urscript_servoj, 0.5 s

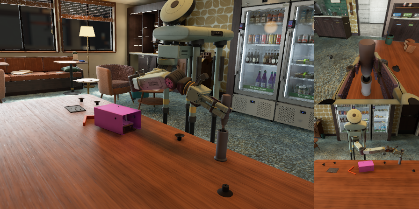R joints -18 85 -76 70 -77 34 -23, 574 726 193, -15 92 -35, 99 16 1, 31. Torso joints 579. Base. Camera 1307 1246 419, -61 -76 -24, -78 62 2
servoj([-0.3224, 1.4885, -1.3332, 1.2149, -1.3514, 0.5886, -0.4035])
rq_move(189)
set_torso([0.579])
set_base([0.000, 0.000, 0.0000])

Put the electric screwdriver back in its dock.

servoj([-0.3156, 1.4416, -1.3538, 1.2240, -1.3641, 0.5580, -0.4299])
rq_move(254)
